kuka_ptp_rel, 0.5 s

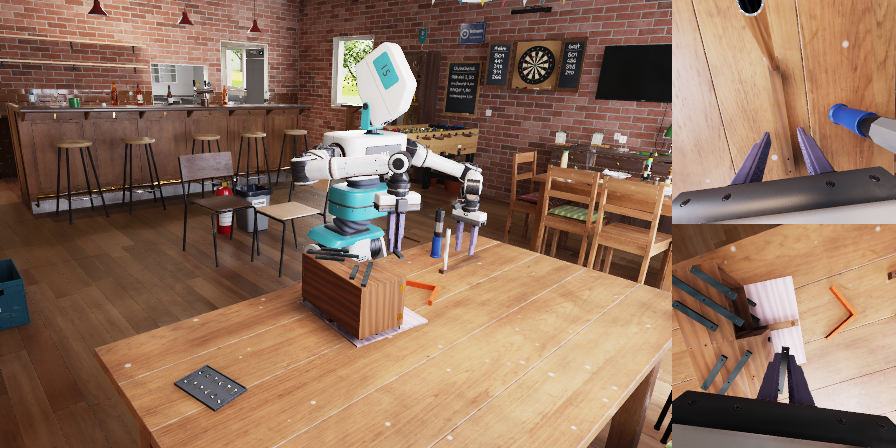R joints 94 52 -83 85 -88 100 -121, 515 -329 984, 0 1 -100, 44 90 0, 13. L joints 63 49 -73 111 -108 92 149, 416 220 827, -1 0 -100, -100 -1 1, 49. Torso joints 350. Base. Camera 1383 -1339 1457, -71 64 -30, 66 75 4

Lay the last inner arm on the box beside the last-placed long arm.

R: PTP_REL {A1 -0.26, A2 -1.08, A3 -0.33, A4 -17.33, A5 -3.16, A6 -0.66, A7 5.14}
R: GRIP(6.1)
